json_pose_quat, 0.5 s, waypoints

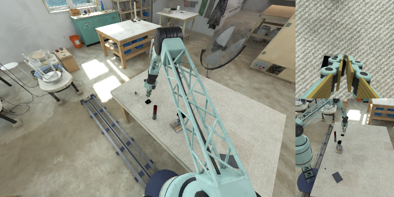R 870 390 79, 5 12 -99, 84 -54 -2, 8. Base. Head 12 50. Camera 55 226 1014, 63 13 -77, 21 -98 0
{"arm": {"position": [0.870, 0.390, 0.079], "rotation": [0.041, -0.877, -0.475, -0.053], "gripper": 0.008}, "base": [0.000, 0.000, 0.000], "head": [0.210, 0.874]}

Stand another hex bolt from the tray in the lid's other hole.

{"arm": {"position": [0.865, 0.384, 0.073], "rotation": [0.043, -0.877, -0.475, -0.053], "gripper": 0.007}, "base": [0.000, 0.001, 0.000], "head": [0.201, 0.878]}
